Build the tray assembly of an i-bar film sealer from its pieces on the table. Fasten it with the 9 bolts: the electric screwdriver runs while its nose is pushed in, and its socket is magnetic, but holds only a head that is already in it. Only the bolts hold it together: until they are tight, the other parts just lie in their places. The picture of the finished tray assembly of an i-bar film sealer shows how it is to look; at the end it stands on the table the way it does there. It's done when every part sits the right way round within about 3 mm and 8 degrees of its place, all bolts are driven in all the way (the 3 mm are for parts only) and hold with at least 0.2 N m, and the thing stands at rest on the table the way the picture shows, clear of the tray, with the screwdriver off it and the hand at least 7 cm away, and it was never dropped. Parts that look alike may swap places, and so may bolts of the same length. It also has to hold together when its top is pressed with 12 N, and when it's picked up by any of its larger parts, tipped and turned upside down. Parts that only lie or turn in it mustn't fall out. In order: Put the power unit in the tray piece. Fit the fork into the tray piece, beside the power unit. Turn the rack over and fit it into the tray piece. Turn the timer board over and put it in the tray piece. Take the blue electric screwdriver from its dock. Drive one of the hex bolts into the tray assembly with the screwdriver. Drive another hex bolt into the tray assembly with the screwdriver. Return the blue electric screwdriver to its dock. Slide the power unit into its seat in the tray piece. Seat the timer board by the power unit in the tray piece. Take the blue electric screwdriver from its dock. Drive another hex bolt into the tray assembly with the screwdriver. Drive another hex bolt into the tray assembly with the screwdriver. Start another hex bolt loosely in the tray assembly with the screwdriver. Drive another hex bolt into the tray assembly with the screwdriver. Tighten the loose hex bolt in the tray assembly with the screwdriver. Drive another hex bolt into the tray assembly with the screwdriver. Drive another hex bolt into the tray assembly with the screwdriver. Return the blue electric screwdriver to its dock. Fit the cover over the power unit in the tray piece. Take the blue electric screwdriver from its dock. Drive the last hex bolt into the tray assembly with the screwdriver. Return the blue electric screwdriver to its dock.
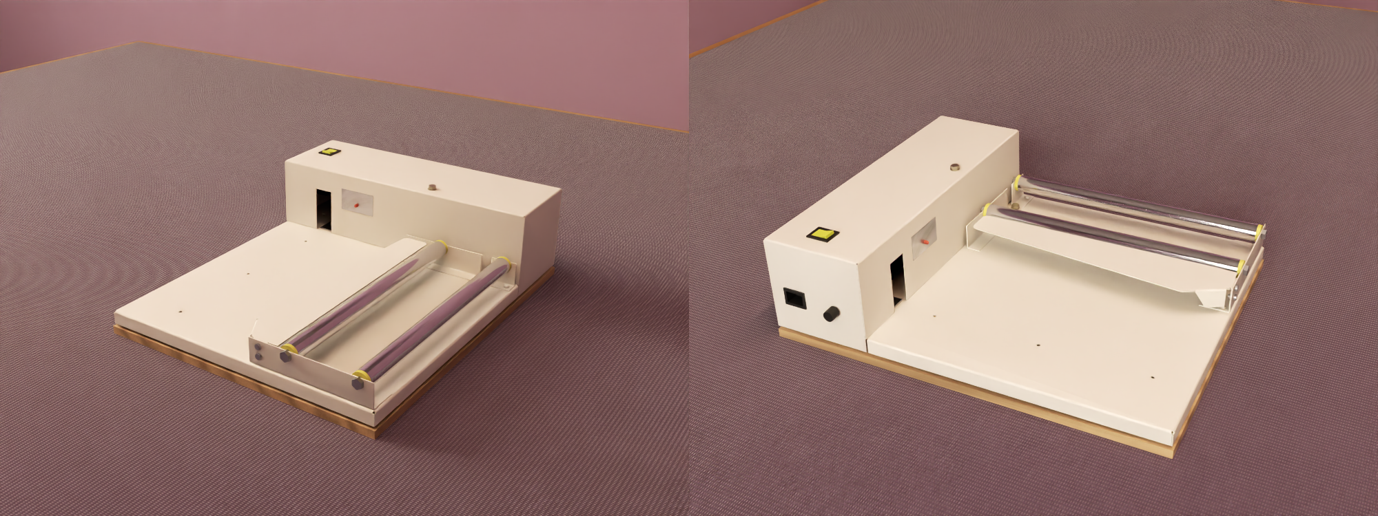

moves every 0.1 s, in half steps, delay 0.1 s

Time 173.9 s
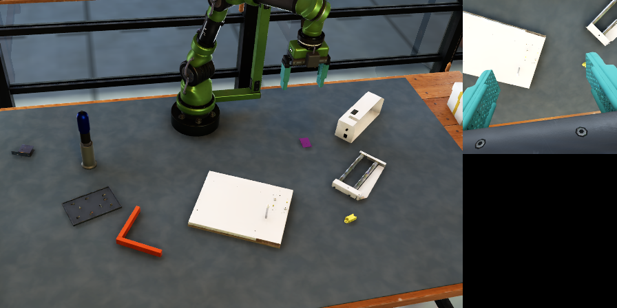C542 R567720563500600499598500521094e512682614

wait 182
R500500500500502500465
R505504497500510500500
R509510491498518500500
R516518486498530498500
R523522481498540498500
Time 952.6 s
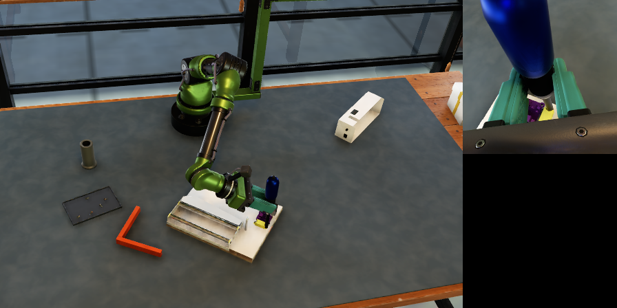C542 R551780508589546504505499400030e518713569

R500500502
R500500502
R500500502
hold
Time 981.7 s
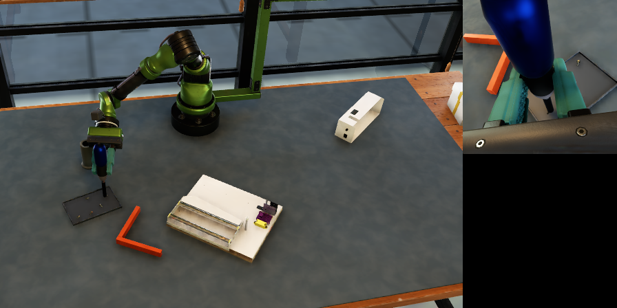C542 R431783534503546411400500497030e483701575

R498504526502484500500
R497504524502486500500
R499504520502490500500
R500504516502494500500
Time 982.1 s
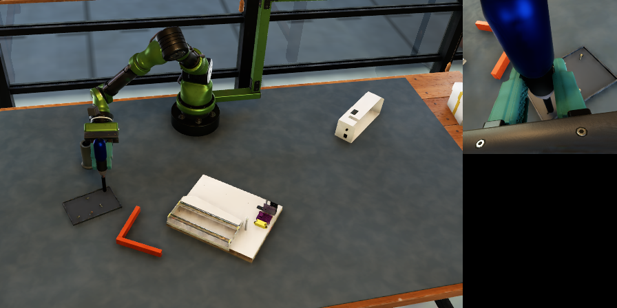C542 R430783539511546412401499487030e477701578

R501500508
R499494504
R502490500
R507488497
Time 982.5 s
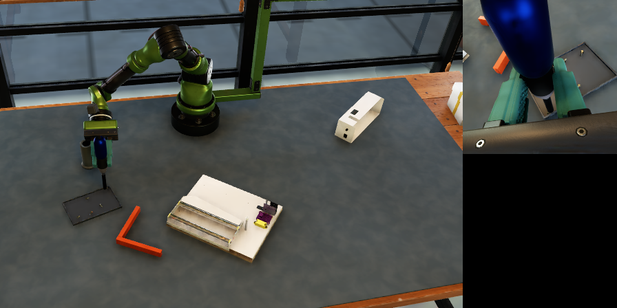C542 R430782540512547413401499486030e477700579

R511496495
R511504493
R508510497
R506514501
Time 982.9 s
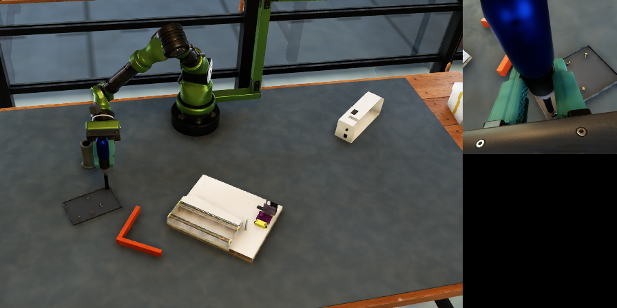C542 R432782539512547413401499486030e478700578

R499512506
R495504509
R495502507
R496502501
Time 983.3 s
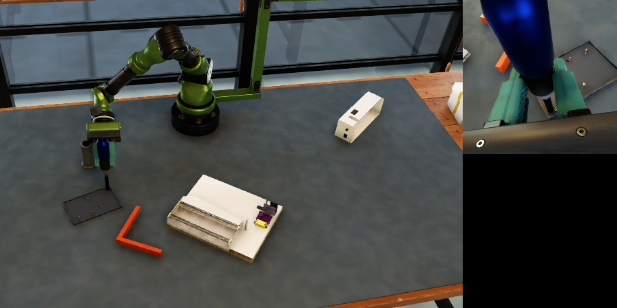C542 R432784540512547412401500486030e476701578

R498500498
R503500494502500500500
R503494492502500500500
R501488492504500501500
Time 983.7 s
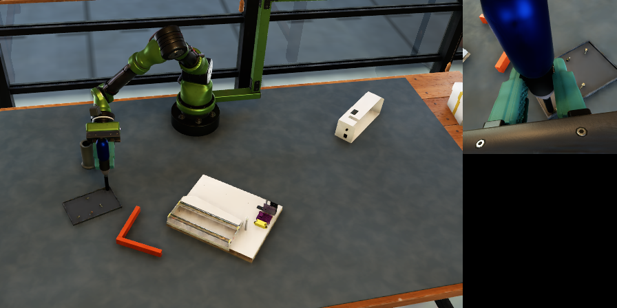C542 R432784539513548413401500486030e477700578

R496486483514504502500
R494490471528506504500e567500485
R490498460540510504500
R486506454548512505500
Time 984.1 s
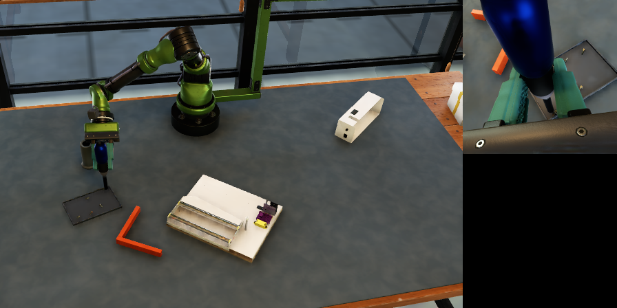C542 R431782534508565424401500490030e490701575

R483514451550514503500
R478518452550514503500
R476520458548520501500
R473522464545526498500
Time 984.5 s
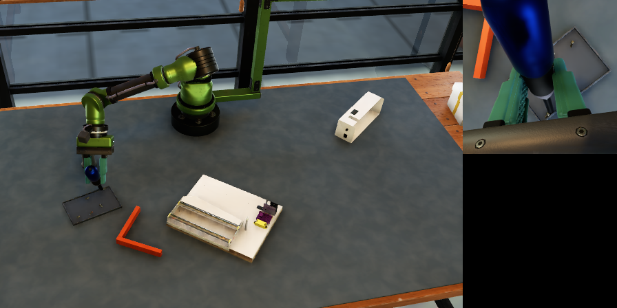C542 R426786523499589454400500502030e499713565

R468524471539532495500e488576456
R463526479535538495500
R458526486533542493500
R453524489532542490500
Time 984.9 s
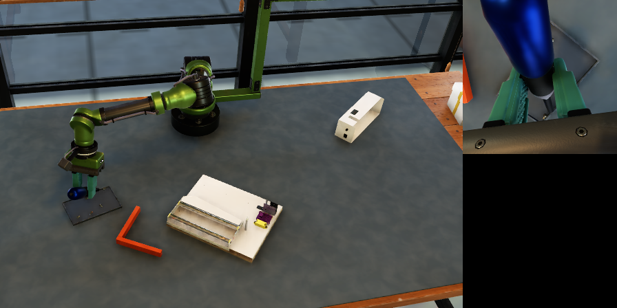C542 R418792518495598483404500529030e493729557

R454524496530542486500
R458524500528540486500
R463518503524534487500
R473514504516526488500
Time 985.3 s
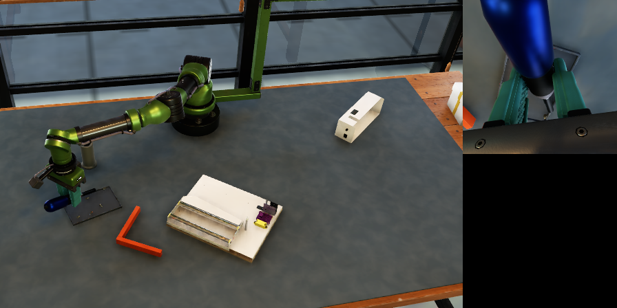C542 R409797518504600507417499556030e472740557

R484508502509516493500
hold
hold
hold
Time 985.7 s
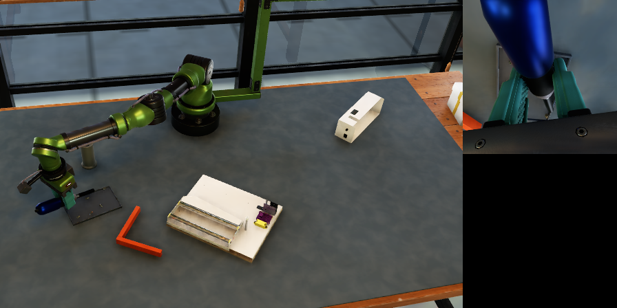C542 R407799518507599510421499562030e465743559

hold
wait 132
R505500505
R513504508
R521508511
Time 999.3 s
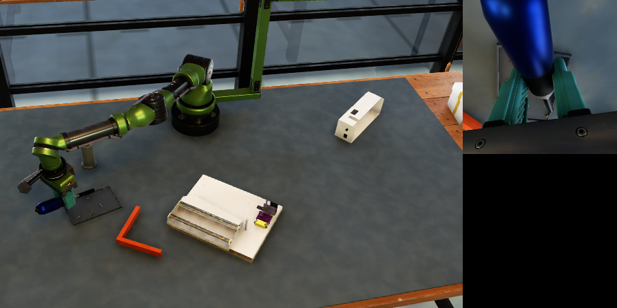C542 R407799519507599510421499562030e468742558

R522510513
R520508513
R515504510
R509502507
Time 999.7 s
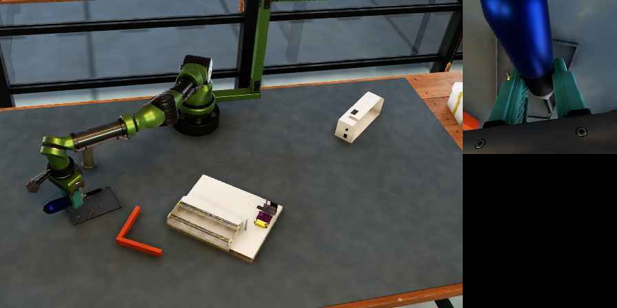C542 R412801522507599510421500562030e475741556

R505502505
R503502505500498500500
R503502505
R503502507
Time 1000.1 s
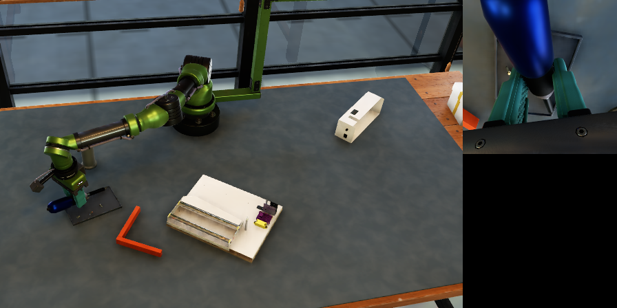C542 R414801523508599510421500562030e476740556

R503502507
R503502507
R505502507
R505502507
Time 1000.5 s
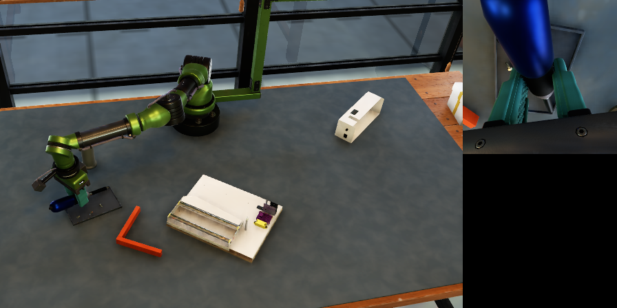C542 R415801524509599510422501562030e478740555

R505504507
R505504507
R507504507
hold
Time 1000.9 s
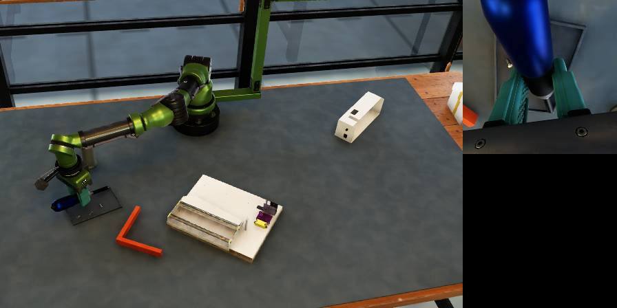C542 R416801524508599510421500562030e481739555

hold
R503502505
hold
hold
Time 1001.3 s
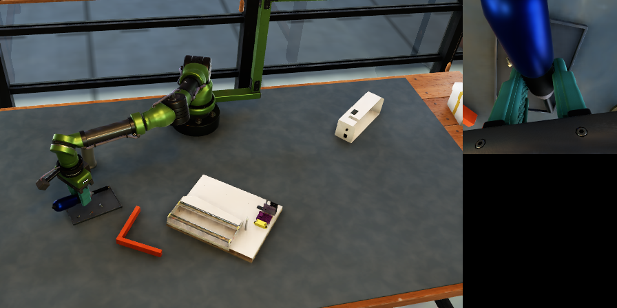C542 R416801524507599509421500561030e481739555

hold
hold
R500502502
R496500499
R491498495
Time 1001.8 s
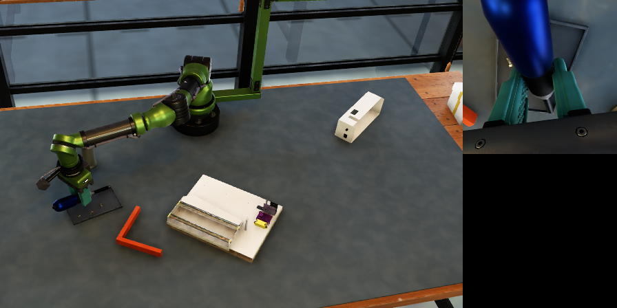C542 R416801524507599510421500561030e480739555

R485496492
R482492487
R478488485
R474486482
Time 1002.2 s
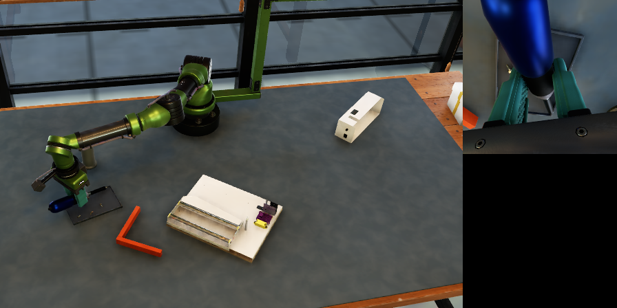C542 R413801522508599510421500561030e474740556

R478488485
R483490490
hold
hold
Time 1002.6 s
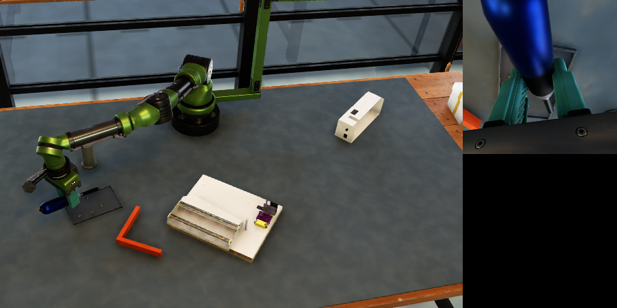C542 R409798519507599510421500561030e468741558

R500498498
hold
hold
hold
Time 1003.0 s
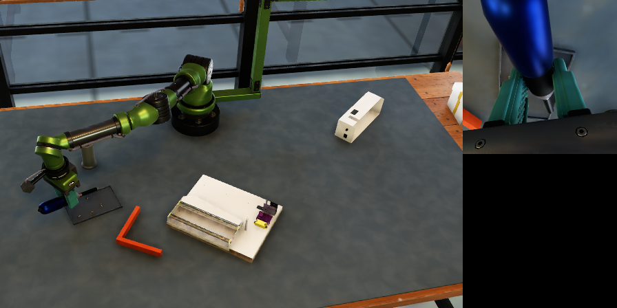C542 R409798519507599510421500561030e468741558

hold
hold
hold
hold
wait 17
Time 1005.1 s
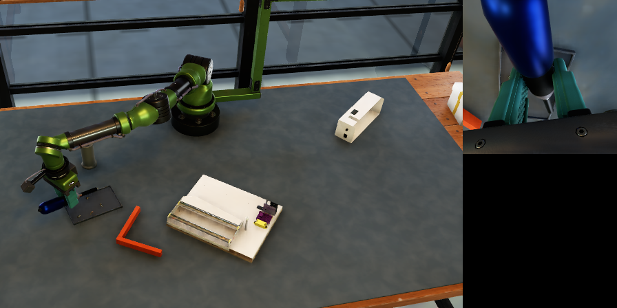C542 R409798519507599510421500561030e468741558

hold
hold
hold
hold
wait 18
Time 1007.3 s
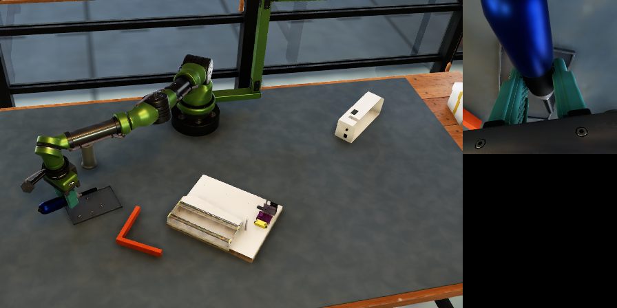C542 R409798519507599510421500561030e468741558

hold
hold
hold
hold
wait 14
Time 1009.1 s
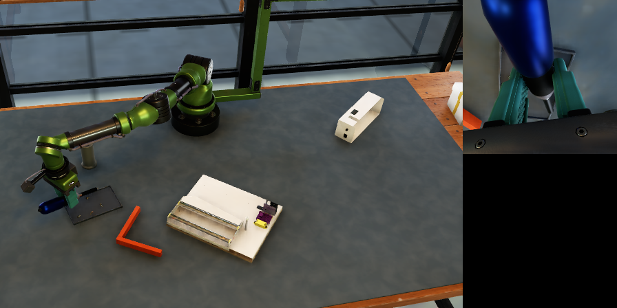C542 R409798519507599510421500561030e468741558

hold
hold
hold
hold
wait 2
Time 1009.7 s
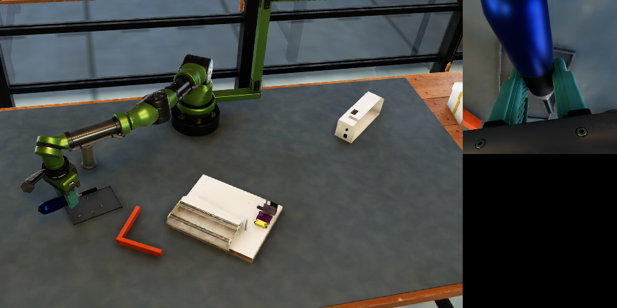C542 R409798519507599510421500561030e468741558

hold
hold
hold
hold
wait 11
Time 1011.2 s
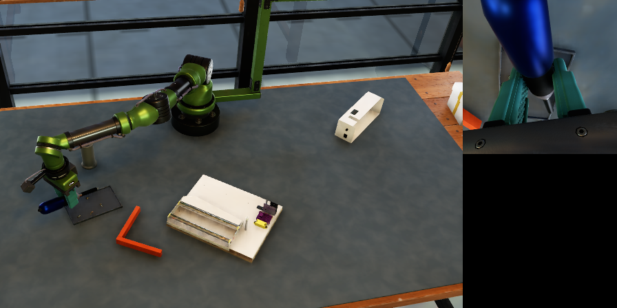C542 R409798519507599510421500561030e468741558

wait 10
R502492500
R504484501498500500500
R512474500496496497500
R526466500497492495500
R545464496495486493500e539472495
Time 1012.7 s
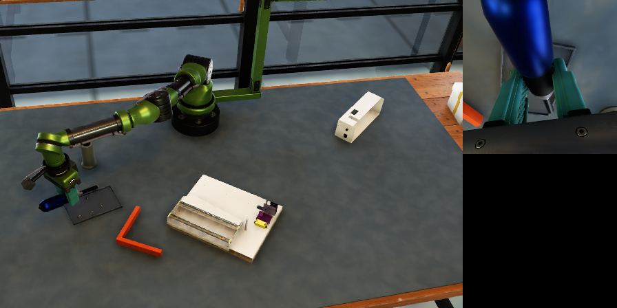C542 R411794519509599509420502560030e471737558

R563462495492482489500
R577462495490478486500
R587464498488476486500
R593466497486474486500
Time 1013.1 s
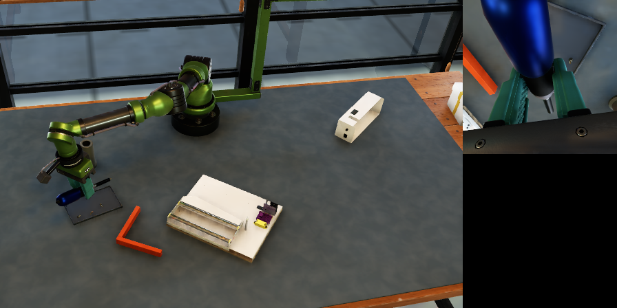C542 R425787518516599504413512547030e484728558

R594466495484472484500
R594468495484470484500
R594470495482470485500e553456524
R596472495480470485500
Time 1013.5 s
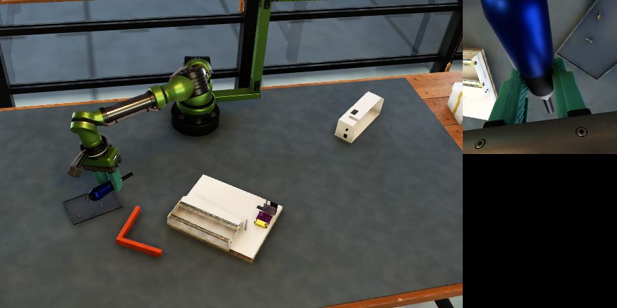C542 R446780518527596496407527525030e497717563

R595472497478470485500
R595472499476470484500
R595470499474468484500
R595470501472468486500
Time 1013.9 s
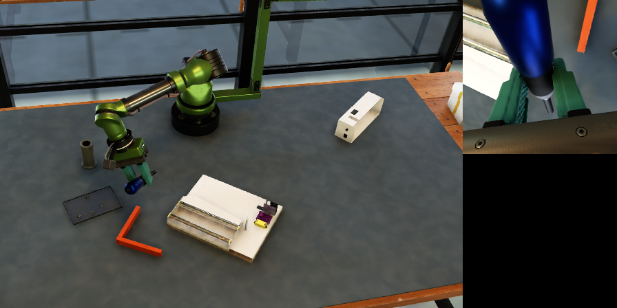C542 R467774518539591487408539497030e507706571

R595472501469468488500
R595476497469468488500e530466545
R598478496467470487500
R597478500465470487500
